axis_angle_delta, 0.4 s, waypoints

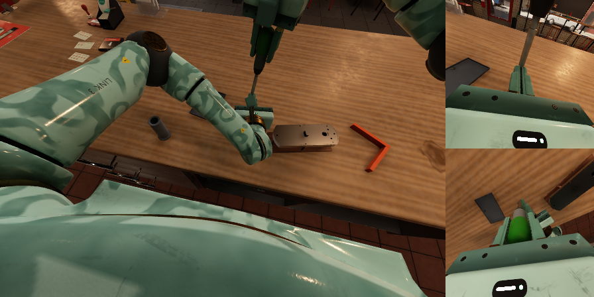R 557 1 243, -1 1 -100, -31 -95 0, 35. L 545 0 100, 97 13 -20, 14 -99 1, 2. Base. Camera 171 14 485, 40 9 -91, 23 -97 0

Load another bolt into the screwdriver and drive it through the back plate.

right position: -0.1 0.0 0.0; rotation: 0.00 0.00 -1.00 28.6; gripper: 2.5
left position: 0.0 0.0 0.1; rotation: -0.01 -1.00 -0.05 0.3; gripper: 0.0
base: 0.0 0.0 0.0
